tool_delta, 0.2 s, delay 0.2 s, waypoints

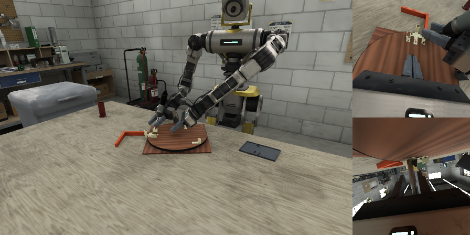R -130 414 965, -61 34 -71, 76 1 -65, 32. L -32 430 918, -78 62 4, 5 1 100, 2. Base. Camera 481, -1 37 93, 100 4 0

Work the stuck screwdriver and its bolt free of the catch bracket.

R504502505500501500491 L500500500500500500498 B500500500
